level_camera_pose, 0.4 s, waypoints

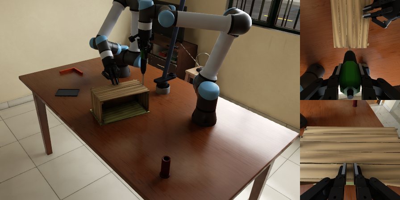R -182 695 1448, 36 70 -61, -86 0 -51, 14. L -12 522 1460, -1 100 0, -51 0 86, 33. Camera 1638, 2 49 87, 100 -4 0
R454674612536570439414500449014 L497630615499600500449500586033

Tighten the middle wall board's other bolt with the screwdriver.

R455674612536571439414500449014 L497629615499600500449500586023
